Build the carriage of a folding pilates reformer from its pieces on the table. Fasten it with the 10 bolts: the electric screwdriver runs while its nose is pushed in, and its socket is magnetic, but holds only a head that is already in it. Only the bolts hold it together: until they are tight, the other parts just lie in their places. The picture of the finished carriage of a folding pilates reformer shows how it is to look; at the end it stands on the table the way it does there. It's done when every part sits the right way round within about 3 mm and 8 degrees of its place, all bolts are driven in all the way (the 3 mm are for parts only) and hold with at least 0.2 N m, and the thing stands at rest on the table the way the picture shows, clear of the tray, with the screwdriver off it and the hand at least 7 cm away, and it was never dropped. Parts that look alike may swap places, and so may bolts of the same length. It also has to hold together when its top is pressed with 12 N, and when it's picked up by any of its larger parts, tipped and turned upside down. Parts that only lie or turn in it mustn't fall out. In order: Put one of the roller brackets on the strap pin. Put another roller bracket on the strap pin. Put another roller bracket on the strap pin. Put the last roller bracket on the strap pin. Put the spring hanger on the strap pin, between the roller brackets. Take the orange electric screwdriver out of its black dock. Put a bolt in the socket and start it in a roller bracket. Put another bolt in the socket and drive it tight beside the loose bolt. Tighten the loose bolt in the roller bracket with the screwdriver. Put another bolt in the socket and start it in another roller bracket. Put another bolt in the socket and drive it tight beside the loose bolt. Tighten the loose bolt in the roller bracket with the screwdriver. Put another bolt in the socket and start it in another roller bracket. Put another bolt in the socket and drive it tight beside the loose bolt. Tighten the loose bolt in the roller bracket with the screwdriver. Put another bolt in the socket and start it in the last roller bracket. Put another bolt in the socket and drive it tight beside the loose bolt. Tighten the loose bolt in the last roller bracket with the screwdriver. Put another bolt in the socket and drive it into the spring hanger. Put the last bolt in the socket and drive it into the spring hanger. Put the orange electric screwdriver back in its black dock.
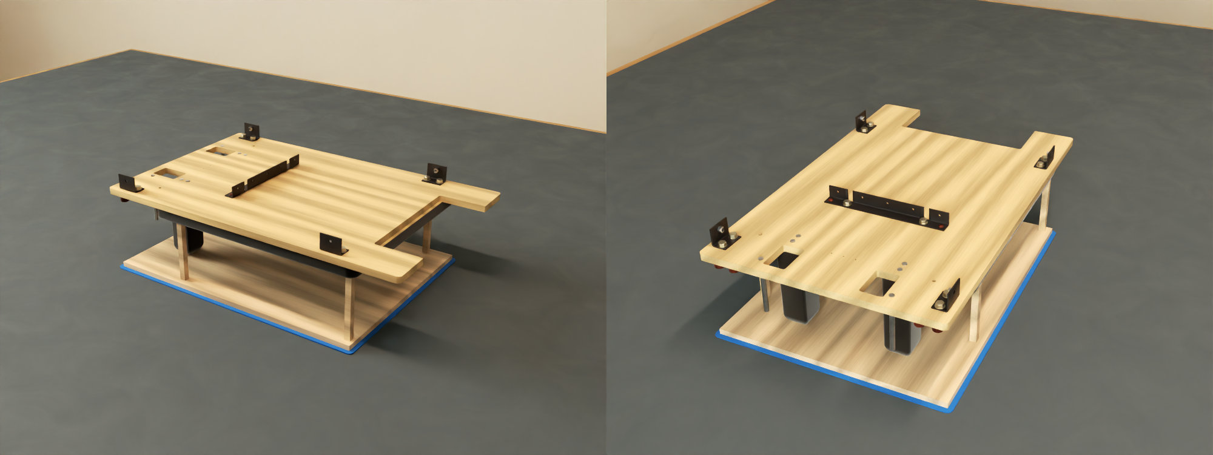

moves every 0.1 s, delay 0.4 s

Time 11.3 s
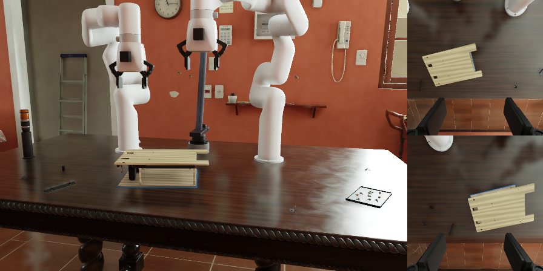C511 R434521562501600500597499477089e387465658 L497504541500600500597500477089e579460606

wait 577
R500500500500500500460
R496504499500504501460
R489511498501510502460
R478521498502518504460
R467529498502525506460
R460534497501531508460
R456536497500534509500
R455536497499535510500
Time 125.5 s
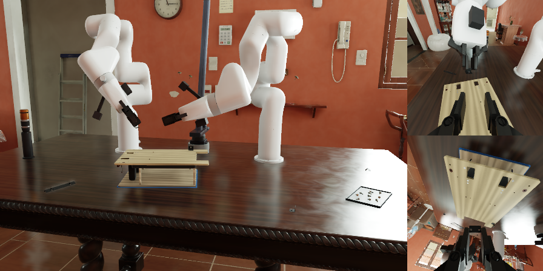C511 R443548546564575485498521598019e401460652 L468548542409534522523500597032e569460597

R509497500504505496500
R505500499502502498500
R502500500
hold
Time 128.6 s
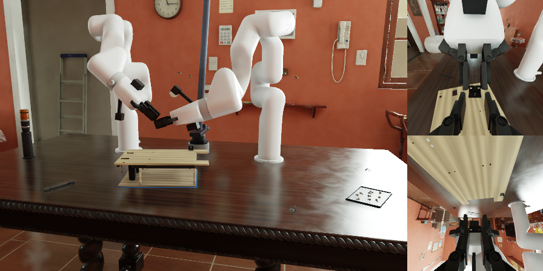C511 R455543546575564483523500597019e401460652 L461551544408532524525499597032e561461594

hold
hold
hold
L500500500500500500492
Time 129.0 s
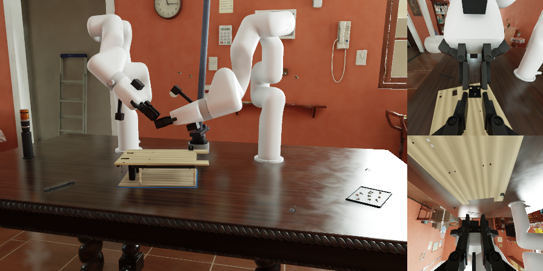C511 R455543546575564483523500597019e400461652 L461551544408532524525499597022e561461594

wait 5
R500500500500501500515
R500500500500501500504
R500500500500500500512
R500500500
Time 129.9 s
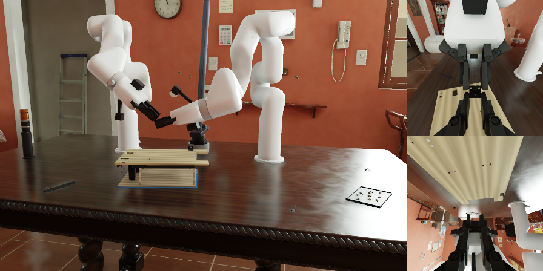C511 R455543546575564483522500597019e400461652 L461551544408532524525499597019e561461594

hold
hold
hold
hold
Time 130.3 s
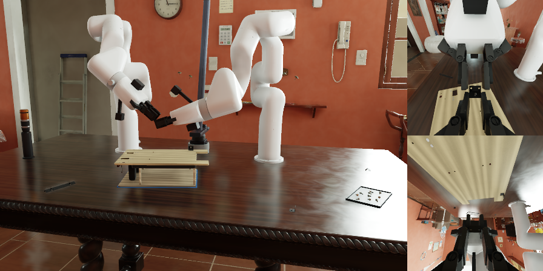C511 R455543546575564482523500597027e400461652 L461551544408532524525499597019e561461594

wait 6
R495496501 L504499499
R489491502 L510498498499500499500
R481485503499500500500 L512499494495501497500
R478483504499498501509 L510501492490504494500
R475485505496495505500 L509504489484507490500
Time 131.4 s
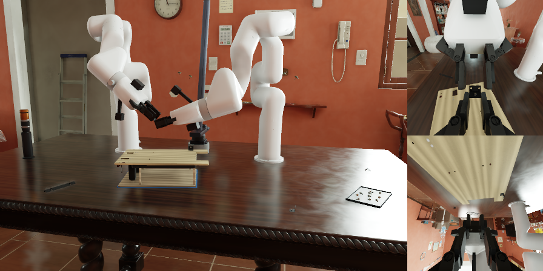C511 R455543546575564483523500597031e399461652 L462551544408532524525499597019e561461594

R475490507492491510500 L511507485479509486500
R472494509489486514500 L512508484476511483500
R469496511487481518500 L514508482475514482500
R466496511486477520500 L515509482476516481500
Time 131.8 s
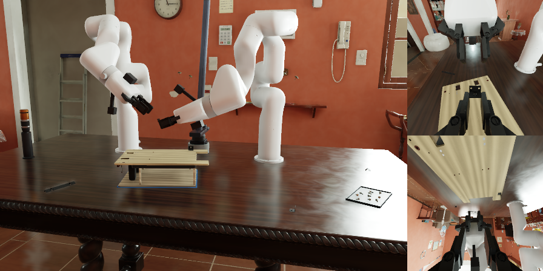C511 R446537548573566483520504598035e397462659 L466551541412542524531510595019e565460595

R463496511486475521500 L516510481477518481500
R462497511487474520500 L515509482478519481500
R462497512489473520500 L515509482480520480500
R461496512491471521500e496504507 L516509482482522479500
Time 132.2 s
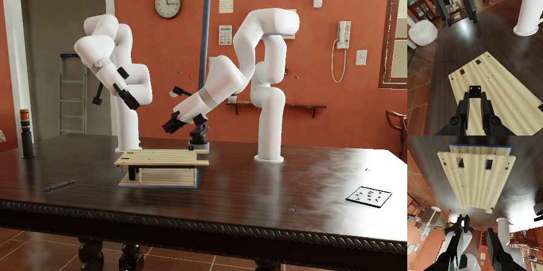C511 R433535553560579486492523597040e397464665 L472555534430569519553531579019e566460596

R462496512493471520500 L516510483484523479500
R462496511494470520500 L517510483486524479500
R463496511496471519500 L515508484488523479500
R466497510498472517500 L513508486491521481500
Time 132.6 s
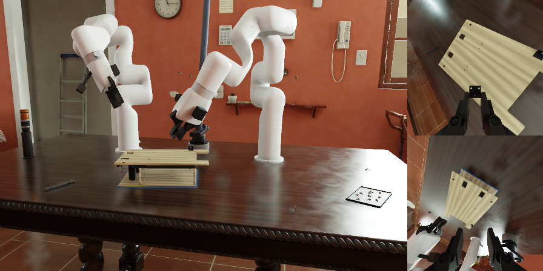C511 R417533558539591491449530581040e396466670 L478559526456589512581533549019e562461595

R469497508500475515500 L510510489493518483500
R473497507501479513500 L508515491496513487500
R478496506501483511500 L506522495498509491500
R485498505501487508500 L504522498
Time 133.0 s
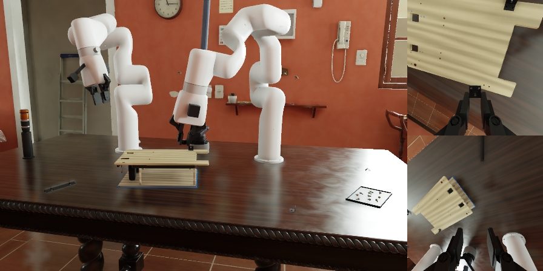C511 R402532563517598496415517550040e395467672 L484562519486599504598513514019e555462593

R491499502501491505500 L502517499499501499500
R495500501501495503500 L501509500
Le496501502
L500500500
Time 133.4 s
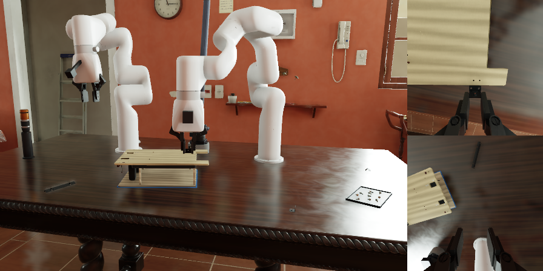C511 R392531566502600499404502527040e394467673 L487570516500600501600500500019e548465590

hold
hold
hold
hold
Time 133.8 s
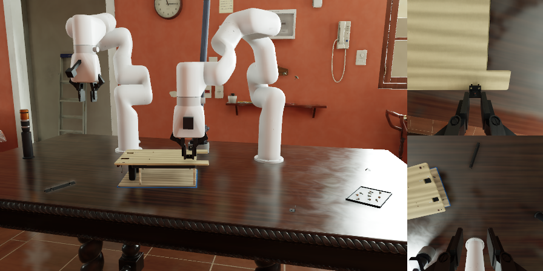C511 R391531566500600500403500523040e394467672 L487572516500600500600500500019e547465590

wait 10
L500501500
L500504500
L500507500
L501507500
L501506499
hold
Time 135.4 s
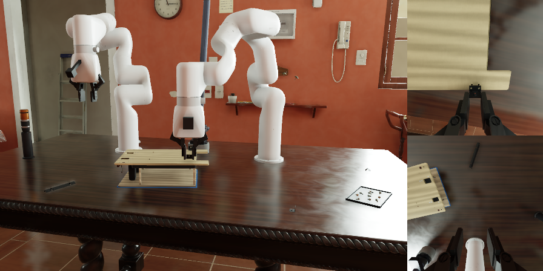C511 R391531566500600500403500523040e394467672 L487573516500600500600500500019e546465590

hold
L500499500499500500500
hold
hold
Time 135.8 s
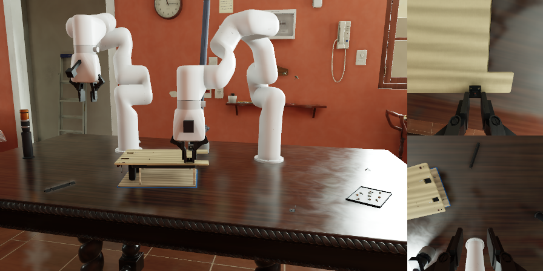C511 R391531566500600500403500523040e394467672 L488575516500600500600500500019e545466590

hold
hold
hold
L499501499
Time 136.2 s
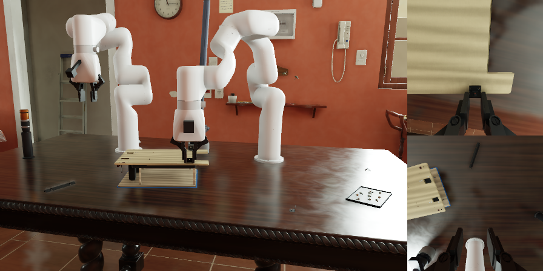C511 R391531566500600500403500523040e394467672 L488575516500600500600500500019e546465590

hold
L500502500
hold
hold
L500501500
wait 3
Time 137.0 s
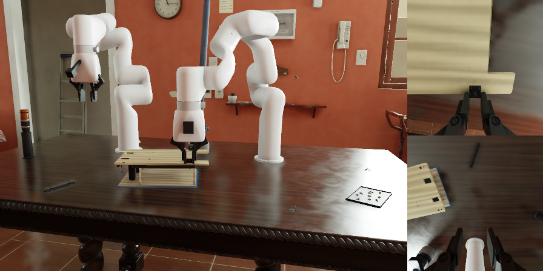C511 R391531566500600500403500523040e394467672 L488576516500600500600500500019e545466590

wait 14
L500501500500499500514
L500501500500499500505
L500501500500500500500
hold
L500500500500500500505
hold
hold
hold
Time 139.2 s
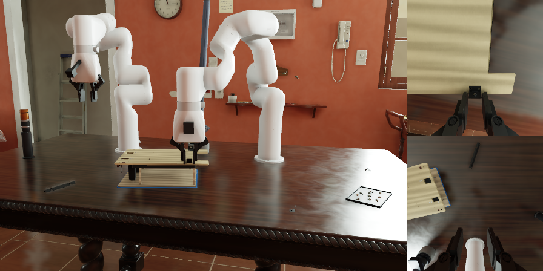C511 R391531566500600500403500523040e394467672 L488576516500600500600500501024e545466590

L500498500
L500494499
L500489499
L500485499
